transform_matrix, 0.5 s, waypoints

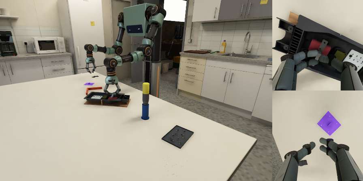R 454 -289 873, 0 0 -100, 100 0 0, 10, tips 0 -15 146, 12 13 147, -12 13 147. L 540 273 813, -1 2 -100, 90 -44 -2, 0, tips 0 11 129, 12 -7 130, -12 -4 131. Base. Camera 1040 1156 1221, -59 -73 -35, -78 63 0
right matrix: 0.000 1.000 -0.003 0.454 1.000 0.000 0.002 -0.289 0.002 -0.003 -1.000 0.873; gripper: 0.010; thumb: 0.000 -0.015 0.146; index: 0.012 0.013 0.147; middle: -0.012 0.013 0.147
left matrix: 0.445 0.896 -0.014 0.540 0.896 -0.444 0.016 0.273 0.008 -0.019 -1.000 0.813; gripper: 0.000; thumb: 0.000 0.011 0.129; index: 0.012 -0.007 0.130; middle: -0.012 -0.004 0.131
base: 0.000 0.000 0.000

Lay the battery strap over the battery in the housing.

right matrix: 0.002 1.000 -0.002 0.454 1.000 -0.002 0.003 -0.289 0.003 -0.002 -1.000 0.873; gripper: 0.011; middle: -0.012 0.012 0.147
left matrix: 0.429 0.903 -0.015 0.541 0.903 -0.429 0.015 0.273 0.007 -0.020 -1.000 0.808; thumb: 0.000 0.007 0.128; index: 0.012 0.000 0.126; middle: -0.012 -0.004 0.130
base: 0.000 -0.001 0.000
